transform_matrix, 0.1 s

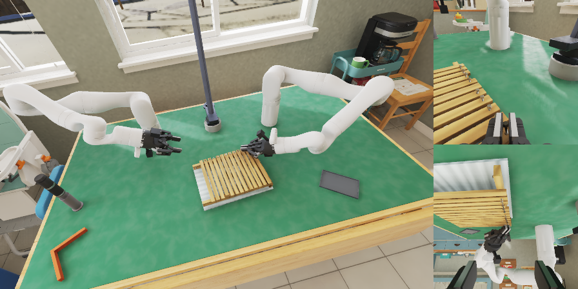R 277 -199 190, 1 87 -50, -100 1 0, 62. L 283 113 71, -48 -81 -34, -86 51 1, 6. Camera 908 -95 795, -69 8 -72, 21 97 -10
right matrix: -0.008 -1.000 0.009 0.277 -0.501 0.012 0.865 -0.199 -0.865 0.003 -0.501 0.190; gripper: 0.062
left matrix: -0.168 -0.861 -0.480 0.283 -0.296 0.508 -0.809 0.113 0.940 0.006 -0.340 0.071; gripper: 0.006

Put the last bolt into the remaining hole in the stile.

right matrix: -0.009 -1.000 0.009 0.277 -0.501 0.012 0.865 -0.199 -0.865 0.003 -0.501 0.190
left matrix: -0.168 -0.861 -0.479 0.283 -0.297 0.508 -0.809 0.113 0.940 0.006 -0.341 0.069
